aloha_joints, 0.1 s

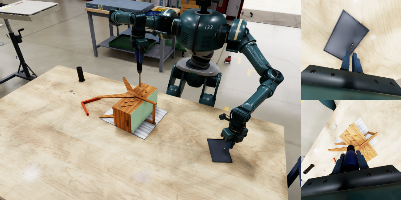R joints 107 50 -87 106 -74 102 -88, 426 -215 353, -1 0 -100, 56 83 0, 35. L joints 59 45 -69 70 -109 81 -113, 532 337 52, 0 0 -100, -70 71 0, 9. Torso joints 411. Base. Camera 1315 269 860, -72 -34 -61, -43 90 1
[1.036, 0.781, -1.211, 1.224, -1.907, 1.415, -1.965, 0.08, 1.875, 0.866, -1.521, 1.842, -1.293, 1.789, -1.536, 0.31, 0.411, 0.000, 0.000, 0.000]

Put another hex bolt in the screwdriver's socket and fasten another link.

[1.036, 0.782, -1.211, 1.224, -1.906, 1.415, -1.965, 0.09, 1.877, 0.868, -1.520, 1.851, -1.294, 1.788, -1.528, 0.01, 0.411, 0.000, 0.000, 0.000]
